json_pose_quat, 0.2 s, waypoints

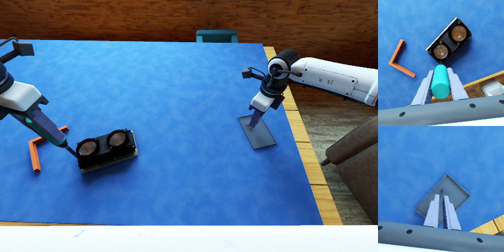R 536 -244 45, 1 0 -100, 75 -66 0, 10. L 388 354 202, -1 0 -100, -28 -96 1, 33. Base. Head 0 56. Camera 141 0 605, 56 0 -83, 0 -100 0
{"right": {"position": [0.536, -0.244, 0.045], "rotation": [0.000, 0.911, 0.411, 0.003], "gripper": 0.010}, "left": {"position": [0.388, 0.354, 0.202], "rotation": [0.002, 0.990, -0.141, -0.006], "gripper": 0.033}, "base": [0.000, 0.000, 0.000], "head": [-0.002, 0.977]}

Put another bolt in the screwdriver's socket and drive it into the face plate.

{"right": {"position": [0.536, -0.245, 0.045], "rotation": [-0.002, 0.911, 0.412, 0.004]}, "left": {"position": [0.388, 0.355, 0.203], "rotation": [0.002, 0.990, -0.142, -0.006], "gripper": 0.000}, "base": [0.000, 0.000, 0.001]}
